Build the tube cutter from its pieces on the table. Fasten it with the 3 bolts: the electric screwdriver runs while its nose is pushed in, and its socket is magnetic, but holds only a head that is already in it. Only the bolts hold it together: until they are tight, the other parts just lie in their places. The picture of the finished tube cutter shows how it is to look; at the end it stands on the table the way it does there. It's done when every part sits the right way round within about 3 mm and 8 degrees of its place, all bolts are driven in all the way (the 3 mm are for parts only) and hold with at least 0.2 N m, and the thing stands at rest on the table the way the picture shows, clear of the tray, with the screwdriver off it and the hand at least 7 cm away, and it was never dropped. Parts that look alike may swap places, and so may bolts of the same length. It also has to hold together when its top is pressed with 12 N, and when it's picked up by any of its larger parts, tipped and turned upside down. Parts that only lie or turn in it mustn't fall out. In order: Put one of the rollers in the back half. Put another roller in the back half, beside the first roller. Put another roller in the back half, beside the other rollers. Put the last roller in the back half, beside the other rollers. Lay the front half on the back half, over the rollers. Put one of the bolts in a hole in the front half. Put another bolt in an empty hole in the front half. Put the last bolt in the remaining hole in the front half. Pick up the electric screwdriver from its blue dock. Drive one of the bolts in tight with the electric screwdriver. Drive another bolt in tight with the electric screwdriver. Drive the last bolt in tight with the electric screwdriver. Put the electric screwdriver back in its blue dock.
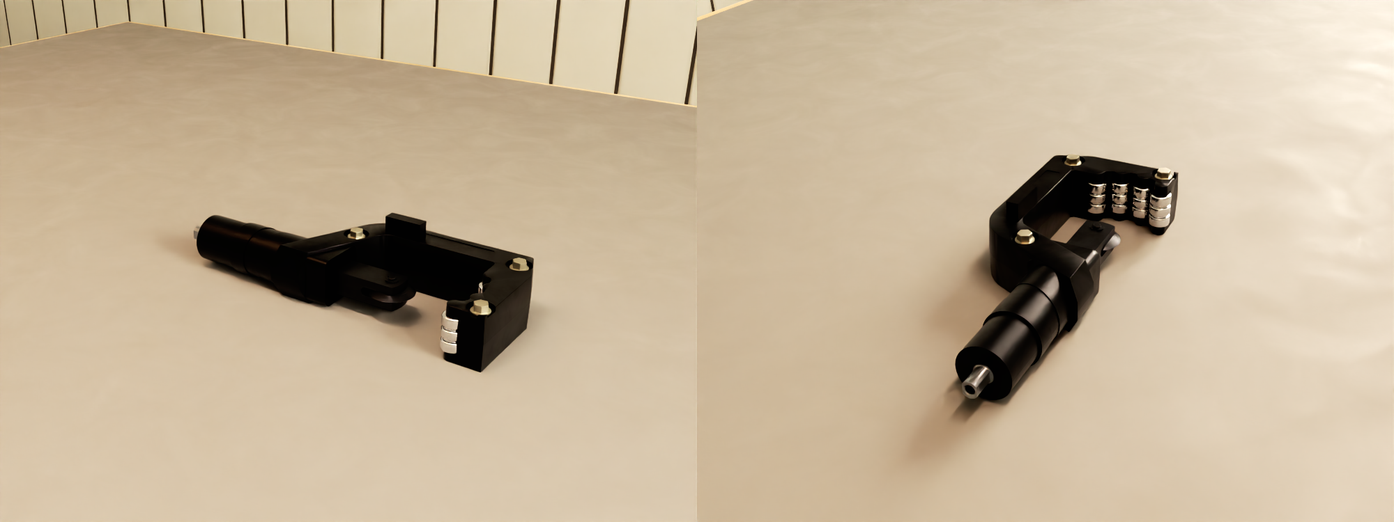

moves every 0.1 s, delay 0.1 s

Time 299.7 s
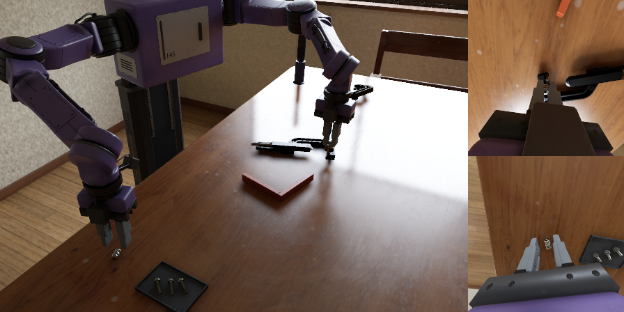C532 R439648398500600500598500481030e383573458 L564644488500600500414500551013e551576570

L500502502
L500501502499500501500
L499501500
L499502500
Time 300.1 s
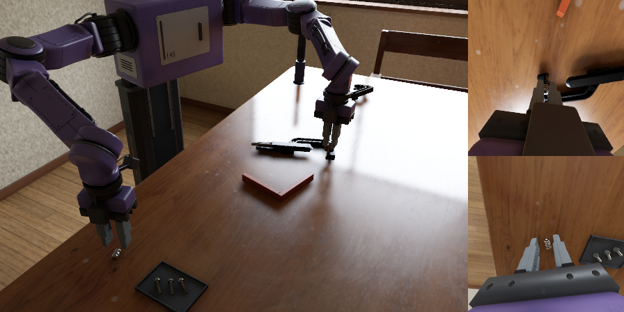C532 R439648398500600501598500481030e383572458 L564644488500600499414500551013e551576570

L499504500
L499506501
L499508501
L499511501
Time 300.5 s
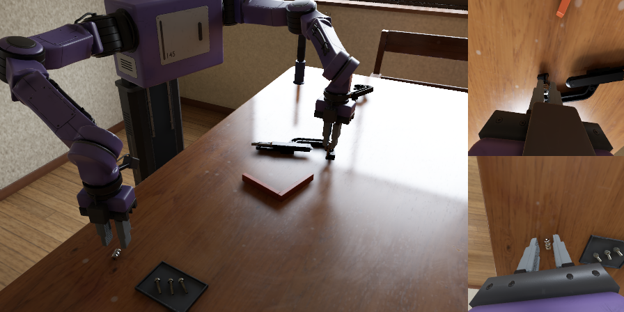C532 R438648398500600500598500481030e383572458 L564644488500600499414500551013e552576570

L499513500
L499509500
L499507500
L499506500
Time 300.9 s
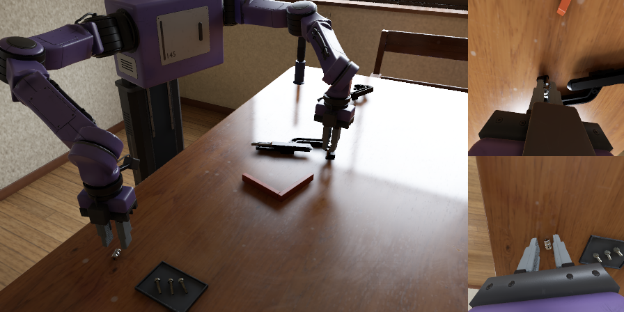C532 R439648398500600501598500481030e383573458 L564647488499600499414500551013e551577570

hold
hold
hold
hold
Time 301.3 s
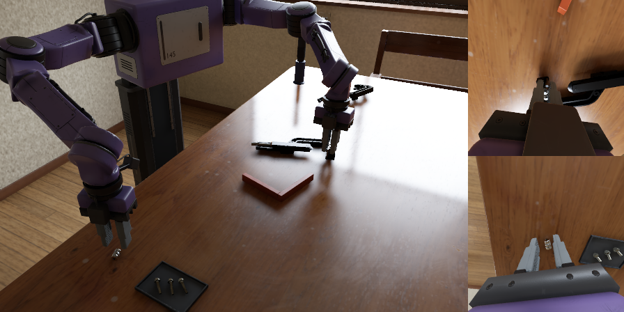C532 R439648398500600500598500481030e383573458 L564649488499600499414500551013e551578570

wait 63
R499501500
R499503501500499500500
R500507501
R500512502500498500500
R501515502500498500500
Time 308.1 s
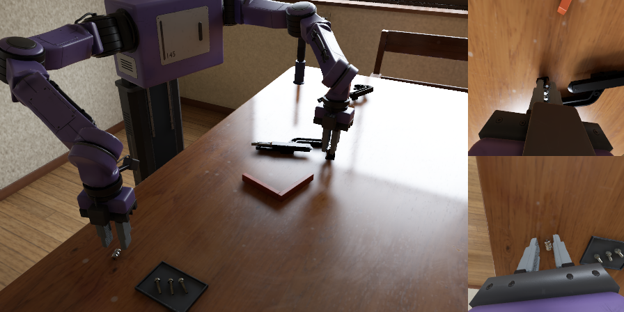C532 R438649398500600501598500482030e383573458 L564649488499600499414500551013e551578569

R501515502
R501511501
R500507500
R500503500
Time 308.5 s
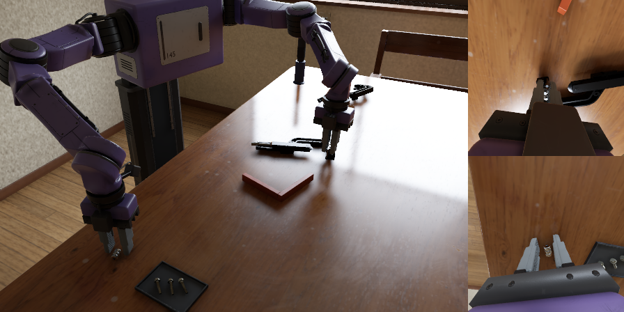C532 R439653399500600501599501484030e384574457 L564649488499600499414500551013e551578569

hold
hold
R500499500500499500470
hold
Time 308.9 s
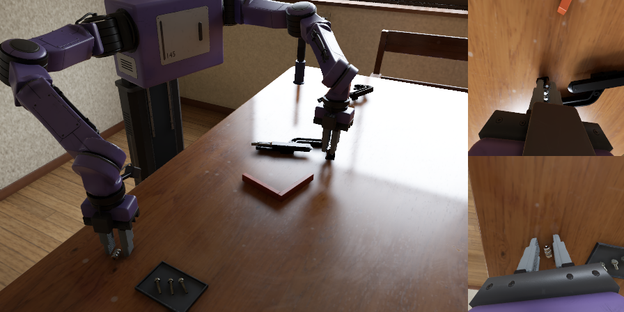C532 R439654398500600501599500484027e385574457 L564649488499600499414500551013e551578569

hold
hold
hold
hold
R500500501
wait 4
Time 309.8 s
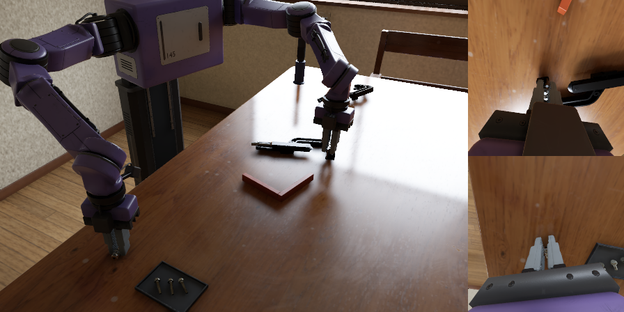C532 R439654399500600501599501484013e385574457 L564649488499600499414500551013e551578570

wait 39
R500499500 L500500500500500500514
R500495500500499500500 L500500500500500500505
R501490502500497500500 L500499501
R503480505502492500500 L501497501
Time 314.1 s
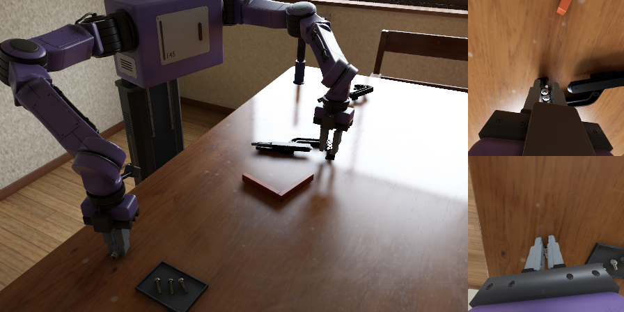C532 R439653399500600501599500485013e385574457 L564649488499600499414500551017e551578569

R506471509503487500500 L500493501500500501500
R512463516506479500500 L499487500499500503500
R518461523508473500500 L496481499498499507512
R526464532509468500500 L491475498497497514500
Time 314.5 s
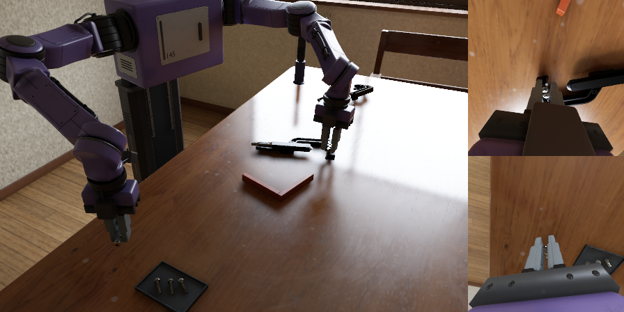C532 R441645401500600504600500499013e383572458 L564647488498600499414499551018e551577570

R533470541510465500500e511492498 L485471498495496522500
R540476550510464499500 L478470497494495530500
R544480555511464498500 L473471497493494535500
R546483557511464497500 L469473497493494539500
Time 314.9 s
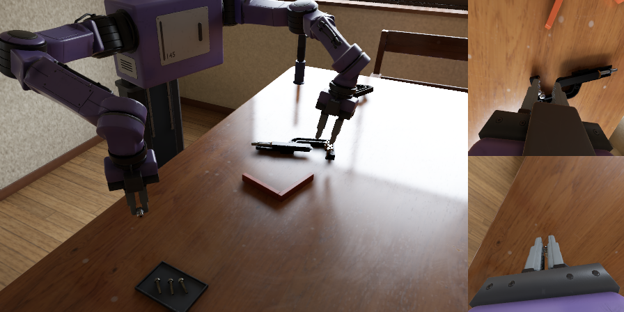C532 R450636413497599513594498534013e386569457 L559639487476597494414482548030e553576571

R546485558511465497500e523494495 L467475497493494540500
R546485559511465496500 L464476498493494541500
R545485560512465495500 L463476498494494542500e503525507
R546484560512465493500 L461475498494494542500
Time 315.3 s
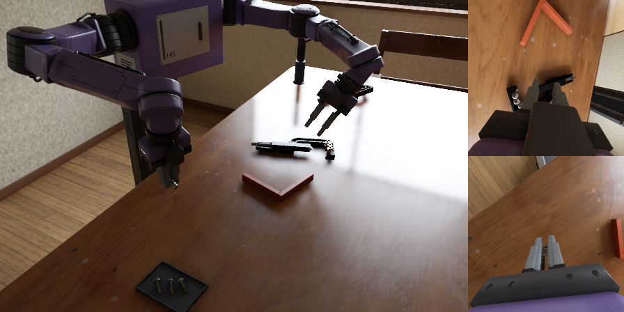C532 R464631430494597522576490565013e392567456 L549631486441579485425452546030e554580573

R546483560512465492500 L461474498495495542500
R547482559512466492500 L462474497495496542500
R547483559513466491500 L463475497496497542500
R548484558513466490500 L465477497496498541500
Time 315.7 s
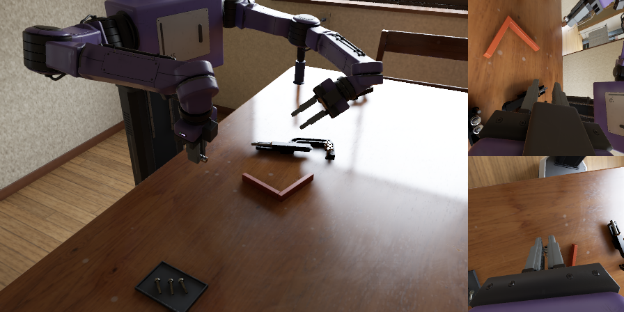C532 R478626448492595531547476585013e401566455 L538623486414547477448427545030e555588575

R549485558513467489500e543501501 L465478496497498538500
R549484558513468488500 L465481495498499532500e491529502
R546484559513469488500 L464484495498499524500
R542485554512471488500 L466489495499500516500
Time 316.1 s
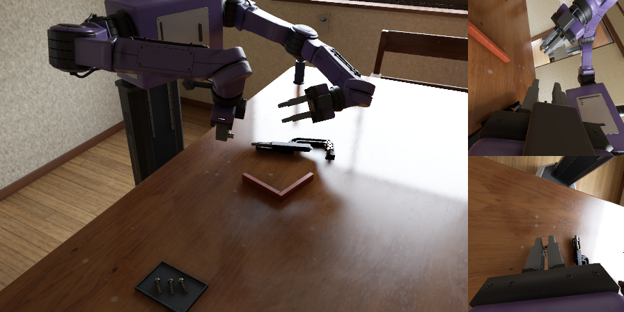C532 R492621465489591540512461591013e414565456 L527617484404511475478415547030e553597576

R537486548511474489500 L469492495499500509500
R529489537509480491500e530506507 L476495496
R521492526507486493500 L483498496
hold
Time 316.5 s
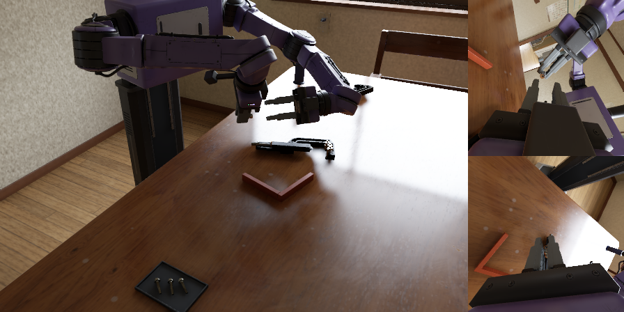C532 R503617479487587547483452586013e426566458 L519614483403500475487413548030e552601577

R506498507
L498500500
hold
R500500500
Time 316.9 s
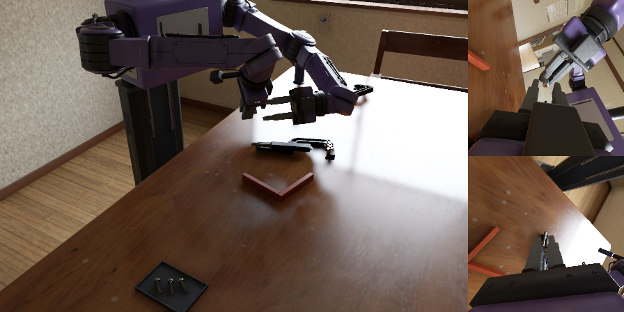C532 R505616482487586549478450584013e429567459 L517614482403500475487413548030e552602577

hold
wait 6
L498500500
L496499499
L491499498
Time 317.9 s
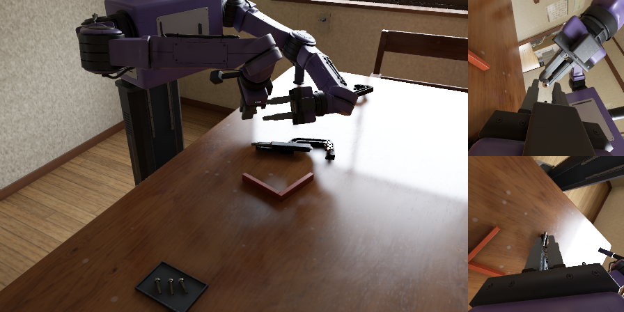C532 R505616482487587549478450584013e429567459 L517614482403500474487413548030e552602577

L486498497
L485499497
L487499497
hold
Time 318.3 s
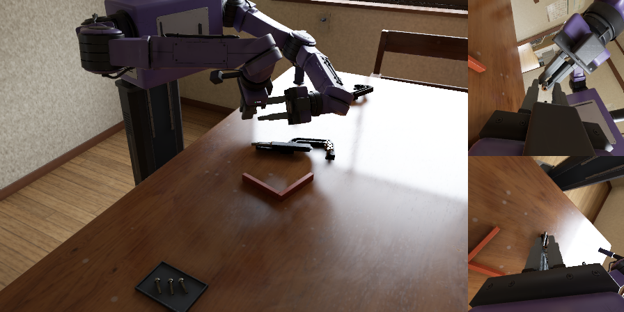C532 R505616482487587549478450584013e429567459 L513614482403500475487413548030e552602577

hold
hold
hold
L500500500500500500470
hold
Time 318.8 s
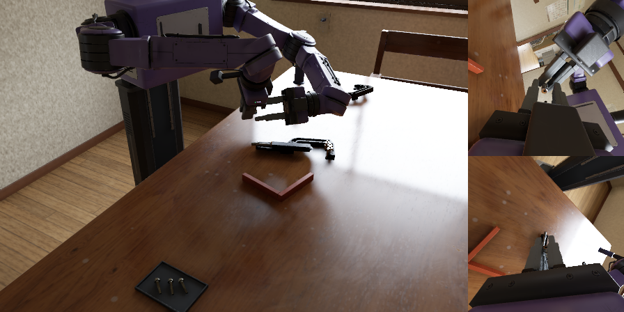C532 R505616482487587549478450584013e429567459 L512614481403500475487413548030e552602577

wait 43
R500500500499500500514
R500500500499500500511
hold
R500500500500500500500
hold
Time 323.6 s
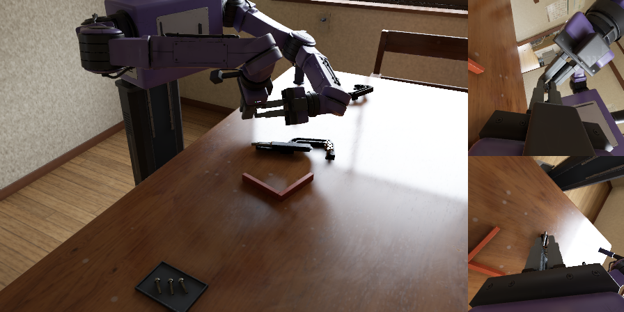C532 R505616482487587548478450584014e429567459 L512614481403500474487413548013e552602577

hold
R499500500
R498500500
R496500500
R492500499 L502500501
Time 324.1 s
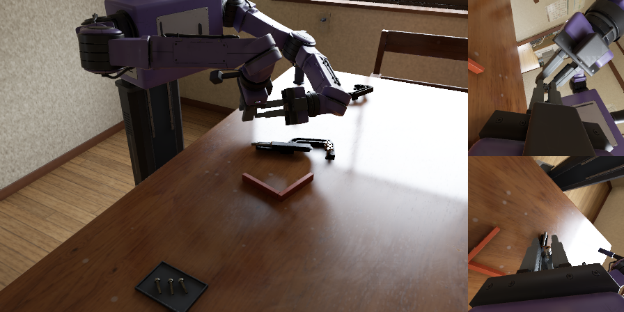C532 R505617482487587548478450584024e429567459 L512614481403500475487413548013e552602577

R489500498 L506500502500500498500
R488500497 L514502503500500494500
R489500497500500500506 L522505504501500488500
R492499498 L530509505501501480500
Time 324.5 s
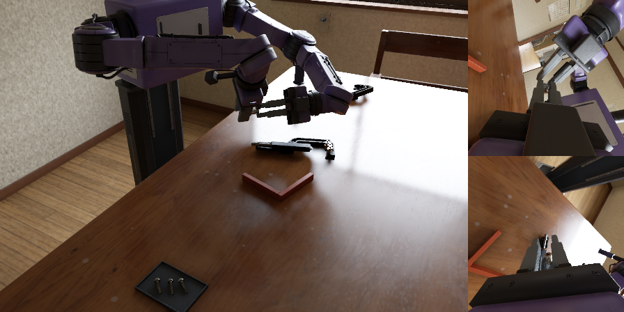C532 R502617481488587548478450584025e426567458 L514614482403503475485414548013e552601577

L535512505502501473500
L537514504502502466500
L537514503502502462500
L537515502503504459500
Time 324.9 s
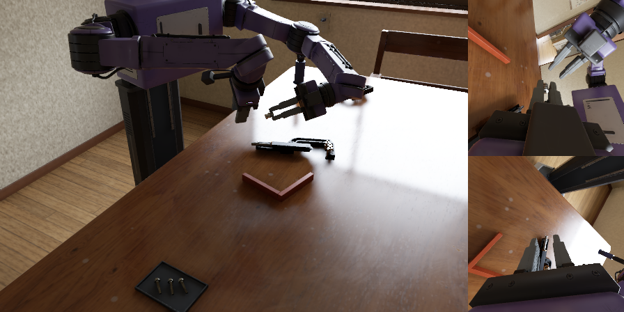C532 R501616481488587548478450584030e424567457 L524618483407529476463420547013e554594577

L538516502503504458500e501466494
L539516502504505458500
L541516502504506458500
L542516502505506458500
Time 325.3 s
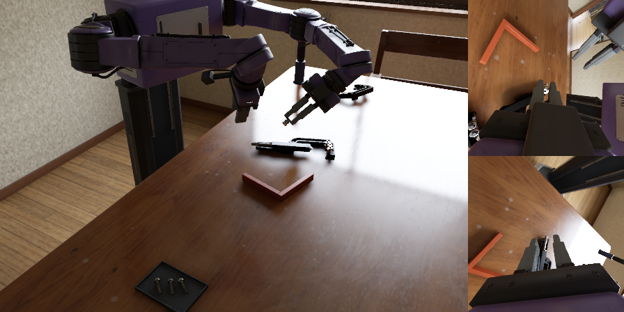C532 R501616481487587548478450584030e424566457 L535623484427566481435441547013e555584575

L543516502505507458500
L541516502506507459500
L539516502507508460500
L536517502507508462500e489486487
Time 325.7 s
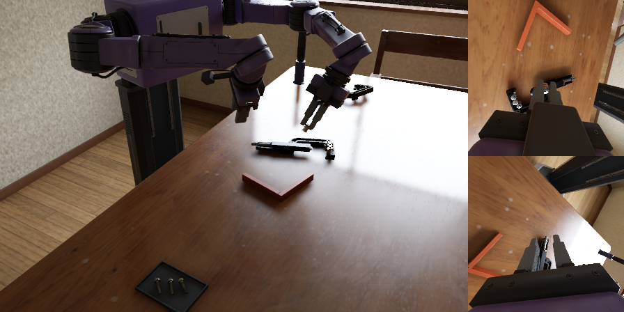C532 R501616481487587548478450584030e424566457 L548628484460591490419470550013e553575572

L533519501507507466500
L529523501505506473500
L524524500504504481500
L518525500
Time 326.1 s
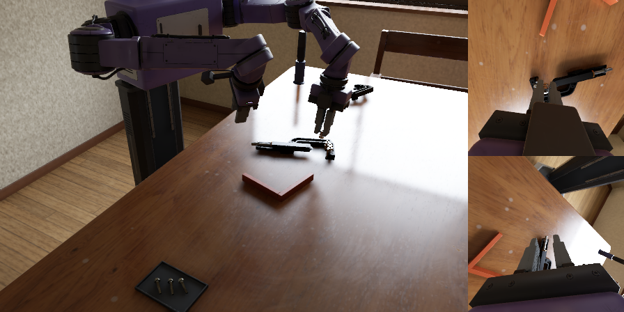C532 R501616481488587548478450584030e424567457 L558634485493600498417495555013e550571569

L512523500
L507519501
L503513500500500499500
hold
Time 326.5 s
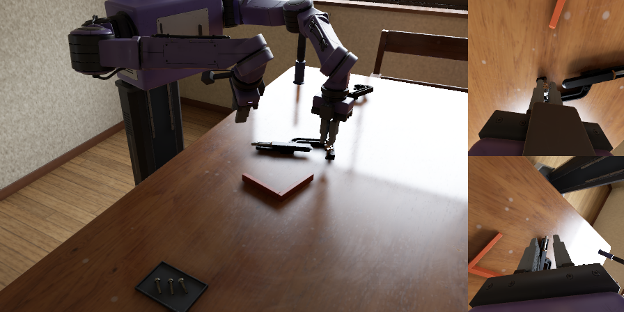C532 R501616481487587548478450584030e424567457 L562641485499600499417500556013e549574567

hold
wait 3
L500500501
hold
hold
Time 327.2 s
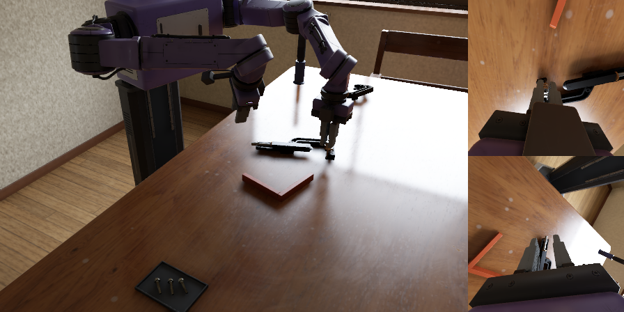C532 R501616481487587548478450584030e424567457 L562642485500600499417500556013e549574567

hold
L500500500
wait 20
L501499501
L501500501
L501501501
L500503500
